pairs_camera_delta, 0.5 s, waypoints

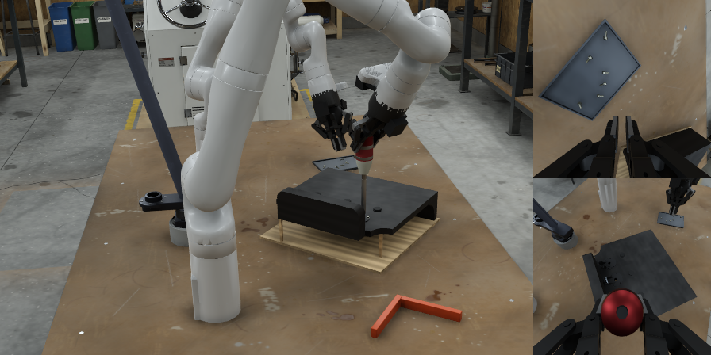R 211 -78 1573, -27 57 77, 85 -23 47, 37. L 204 -101 2103, 29 95 5, 80 -22 -56, 10. Camera 814, -4 -92 -38

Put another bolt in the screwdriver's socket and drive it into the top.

R: position x=+0 y=-1 z=-1 rotation rx=+0.0 ry=+0.0 rz=+0.0 grip=-10 | L: position x=+0 y=+7 z=+12 rotation rx=-7.3 ry=-32.6 rz=-1.2
